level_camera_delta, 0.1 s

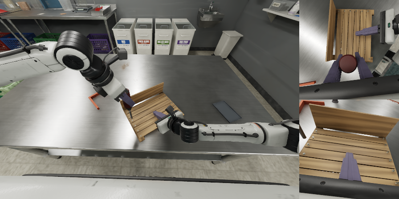R 36 511 310, -41 62 67, 85 0 52, 0. L -92 344 274, 25 94 23, 67 0 -74, 37. Base. Head 2 51. Camera 546, 0 78 63, 100 0 0

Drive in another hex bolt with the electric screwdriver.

R501505499499500499500 L500501500500500500483 B500500500 E500500
